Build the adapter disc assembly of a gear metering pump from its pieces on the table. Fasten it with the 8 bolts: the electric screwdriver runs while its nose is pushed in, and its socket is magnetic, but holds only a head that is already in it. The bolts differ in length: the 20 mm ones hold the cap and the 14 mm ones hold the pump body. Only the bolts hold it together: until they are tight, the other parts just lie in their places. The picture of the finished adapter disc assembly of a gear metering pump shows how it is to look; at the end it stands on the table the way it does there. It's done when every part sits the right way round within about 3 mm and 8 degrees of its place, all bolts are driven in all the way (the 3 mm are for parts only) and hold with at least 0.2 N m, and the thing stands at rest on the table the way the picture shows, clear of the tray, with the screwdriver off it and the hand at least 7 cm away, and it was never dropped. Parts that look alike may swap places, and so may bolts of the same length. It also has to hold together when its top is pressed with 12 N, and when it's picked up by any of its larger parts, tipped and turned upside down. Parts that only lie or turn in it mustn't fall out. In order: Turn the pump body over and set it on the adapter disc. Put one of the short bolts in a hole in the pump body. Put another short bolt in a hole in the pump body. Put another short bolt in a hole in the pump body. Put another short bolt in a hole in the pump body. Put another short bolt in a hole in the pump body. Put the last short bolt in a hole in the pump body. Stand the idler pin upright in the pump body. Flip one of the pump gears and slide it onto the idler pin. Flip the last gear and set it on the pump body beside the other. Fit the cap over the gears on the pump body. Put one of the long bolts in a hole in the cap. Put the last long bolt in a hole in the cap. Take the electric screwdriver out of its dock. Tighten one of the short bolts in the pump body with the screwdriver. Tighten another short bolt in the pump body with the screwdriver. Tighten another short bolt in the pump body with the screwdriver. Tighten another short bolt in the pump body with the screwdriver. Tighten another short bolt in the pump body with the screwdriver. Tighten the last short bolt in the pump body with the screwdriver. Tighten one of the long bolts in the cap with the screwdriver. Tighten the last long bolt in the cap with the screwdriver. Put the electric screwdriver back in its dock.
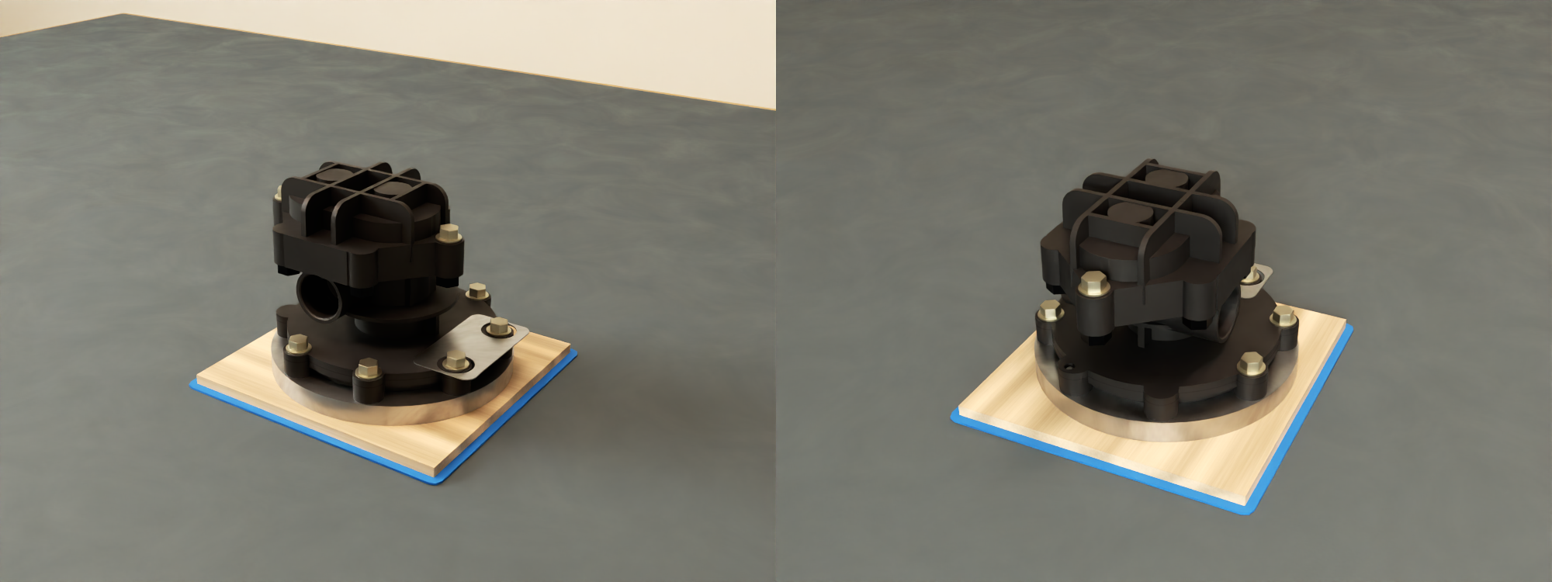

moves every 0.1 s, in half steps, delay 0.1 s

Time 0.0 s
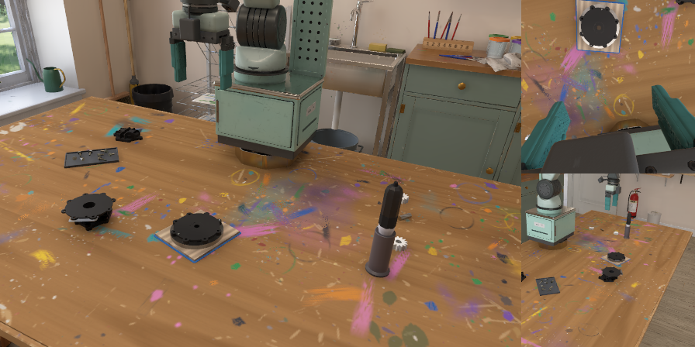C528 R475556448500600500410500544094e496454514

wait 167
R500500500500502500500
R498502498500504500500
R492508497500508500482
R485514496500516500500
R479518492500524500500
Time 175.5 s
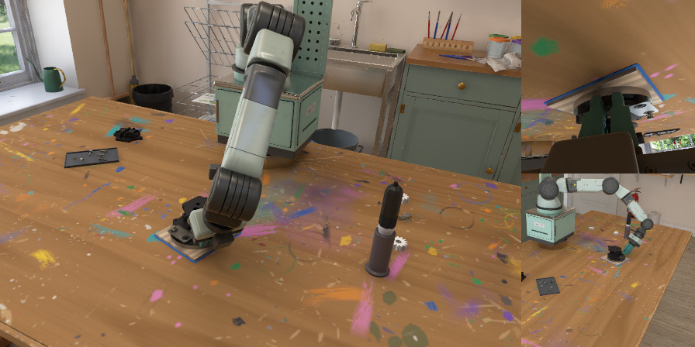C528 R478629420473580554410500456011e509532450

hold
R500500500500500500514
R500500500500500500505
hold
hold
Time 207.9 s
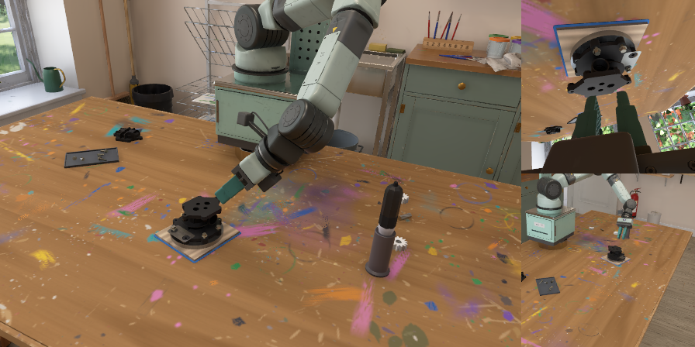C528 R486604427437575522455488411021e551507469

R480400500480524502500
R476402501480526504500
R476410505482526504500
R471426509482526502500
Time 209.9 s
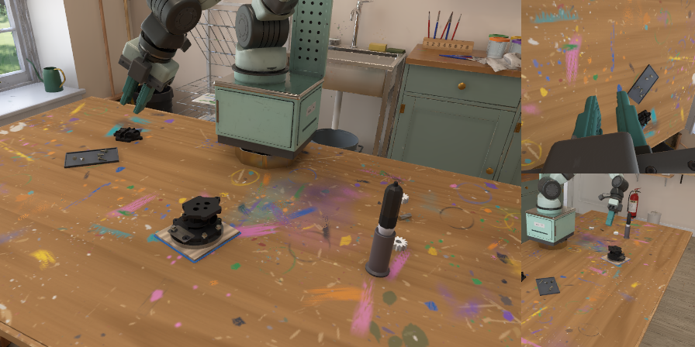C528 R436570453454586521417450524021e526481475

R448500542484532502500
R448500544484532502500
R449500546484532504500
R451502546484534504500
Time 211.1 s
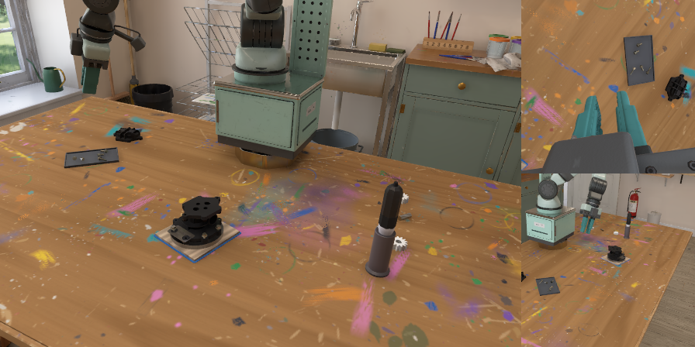C528 R403570483466592520465468588021e496479474

R455500551488534501500
R455502551488534501500
R458502553488534501500e448514504
R458500557488536503500
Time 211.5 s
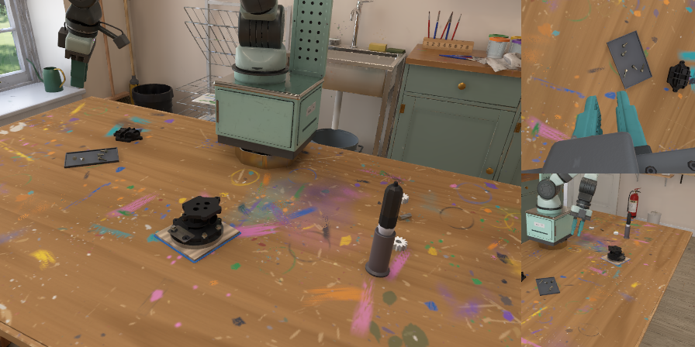C528 R394570494470593520491477597021e485481475

R460502555490534503500
R462506555490534501500
R465510550490534501500
R469522548490536503500
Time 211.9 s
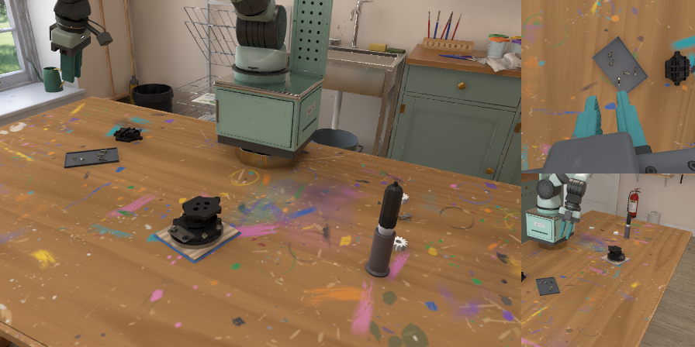C528 R385570505474594520514484598021e473484477

R476542539490534503500
R481560526492532501500
R488578517494532501500e455554489
R491592511494530503500
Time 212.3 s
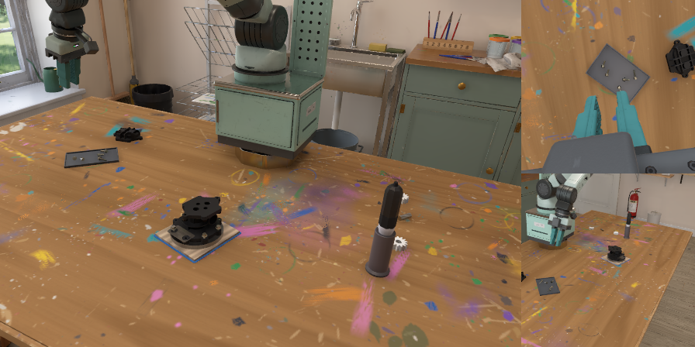C528 R379579514478596519543492590021e462490478

R493602509492530503500
R495604509492530503500e457566493
R497602506494530503500
R500598504494528501500
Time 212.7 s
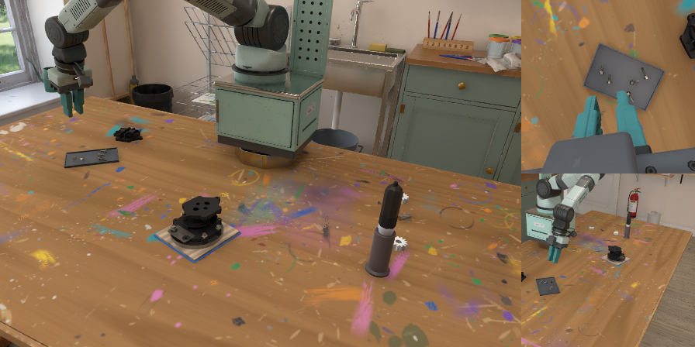C528 R377601517482596519563497578021e452504475

R498592504494524501500
R498578502496520502500
R500560502498514502500
R500540500498508500500
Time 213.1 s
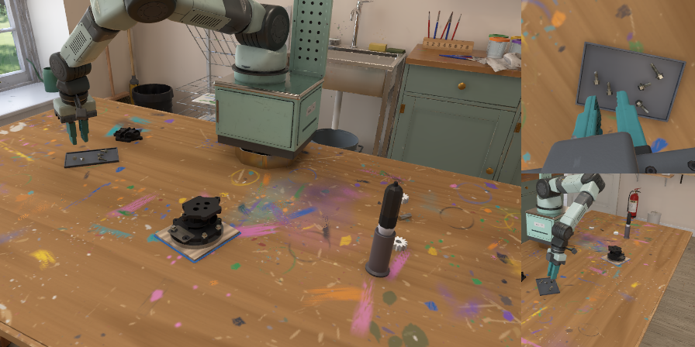C528 R377621518485597519576500564021e445517475

R498522500498504500500
R498510500
hold
hold
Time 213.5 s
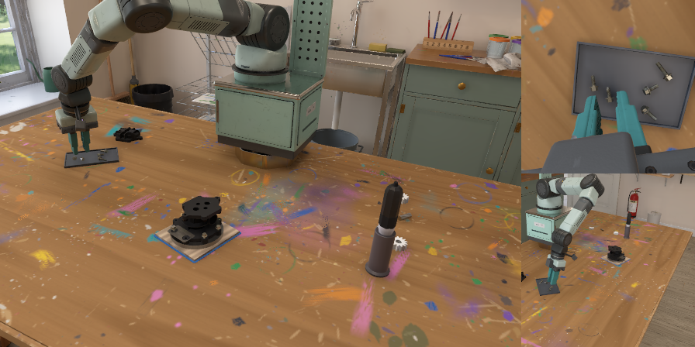C528 R377627518485597518579500561021e443521476

hold
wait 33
R500500500502500500500
R500500500504500504500
R498502502509500507495e518516480
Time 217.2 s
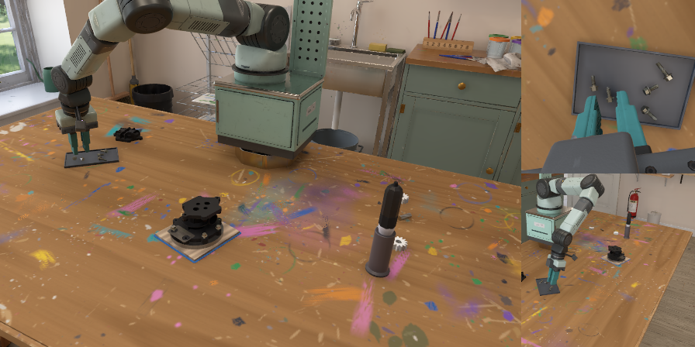C528 R377627518485597519579500561021e443521476

R498502504515500510500
R496502504522500516500
R496502504526500519505
R497502506526502521500
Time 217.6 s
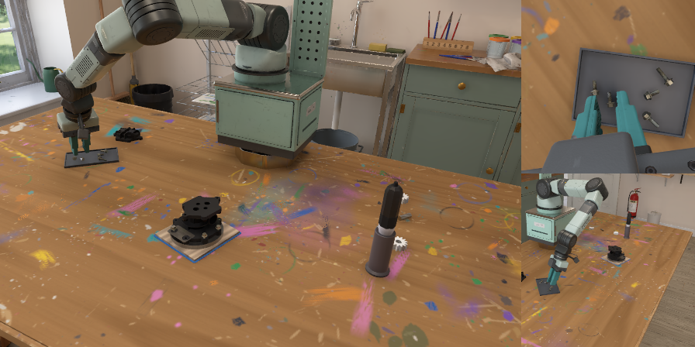C528 R376628519476592531579500561021e448526470

R496504504526502521500
R496508504522500516500
R498512502513498511500
R498516502509500507500
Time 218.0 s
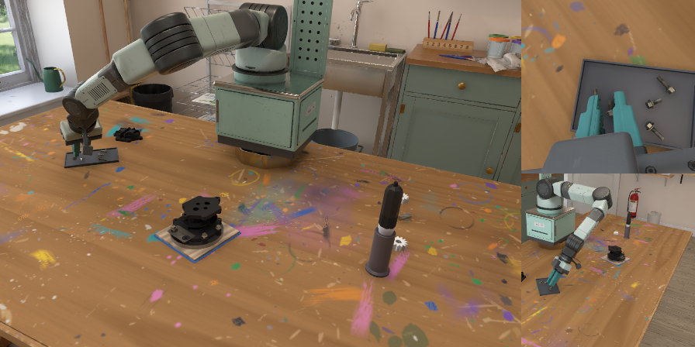C528 R375629520465581547579500561016e459540461

R500518502504500504500
R500514502
R500508500
hold
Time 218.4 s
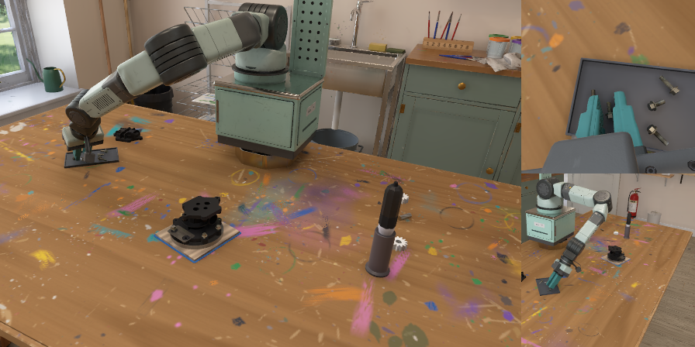C528 R375632520462579549579500561016e461545460

hold
R500500500500500500484
hold
hold
hold
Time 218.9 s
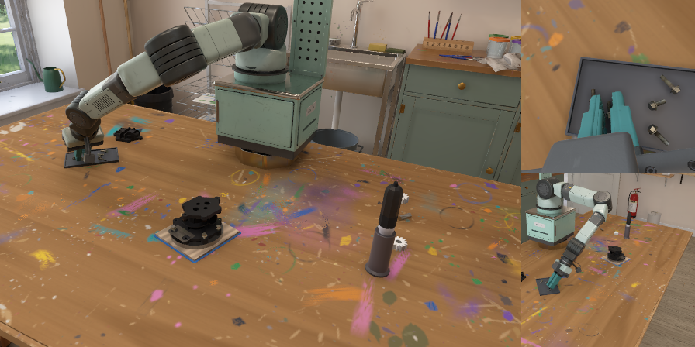C528 R375633520462579549579500561011e461545460

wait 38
R500498500
R502494500
R505488493500500498500
R511484487497498494500
